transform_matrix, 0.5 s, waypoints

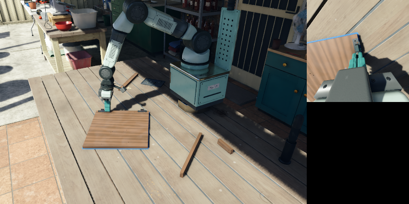R 474 -162 32, 7 -4 -100, -50 -87 0, 6. Camera 830 963 729, -43 -75 -49, -87 50 0
matrix: 0.864 -0.499 0.068 0.474 -0.497 -0.867 -0.040 -0.162 0.079 0.000 -0.997 0.032; gripper: 0.006

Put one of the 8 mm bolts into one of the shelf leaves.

matrix: 0.864 -0.499 0.068 0.473 -0.497 -0.867 -0.039 -0.161 0.079 0.000 -0.997 0.030; gripper: 0.000
